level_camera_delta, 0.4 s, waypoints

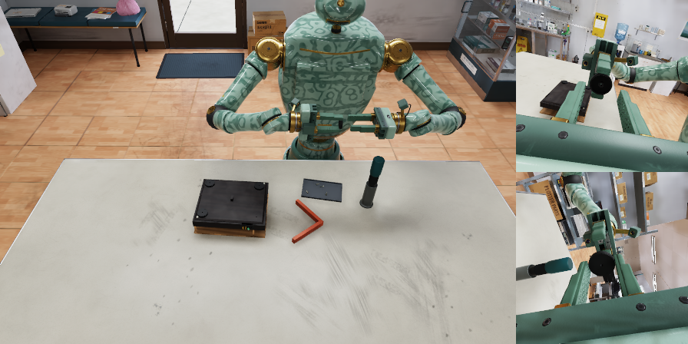R 252 675 959, 100 2 -3, 2 -100 -1, 35. L 300 674 961, -100 1 2, 2 0 100, 46. Base. Camera 991, 0 68 74, 100 0 0

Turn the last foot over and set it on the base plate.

R437546465510501542494 L570513499499500462503
